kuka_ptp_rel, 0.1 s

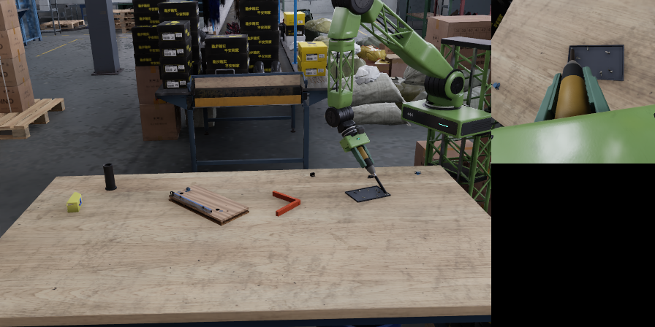R joints -3 50 130 84 44 -1, 634 196 94, -12 69 -72, 98 18 0, 34. Torso joints 700. Base. Camera 1854 1658 845, -39 -84 -37, -90 43 -3

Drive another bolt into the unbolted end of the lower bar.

PTP_REL {A1 -0.09, A2 -0.04, A3 2.14, A4 5.95, A5 0.41, A6 -2.79}
GRIP(23.1)
